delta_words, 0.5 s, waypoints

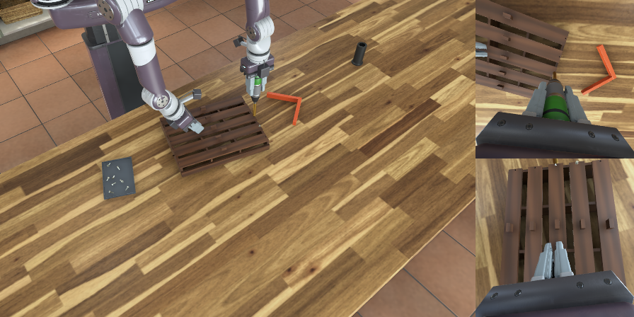R -124 955 914, 46 85 27, 51 -1 -86, 8. L 67 852 992, -1 100 1, 86 0 51, 33. Base. Camera 1022, 1 77 63, 100 -1 0

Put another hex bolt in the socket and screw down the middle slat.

R up 1 open 1 L right 2 up 3 near 1 tipaway 0 close 32 B499500500
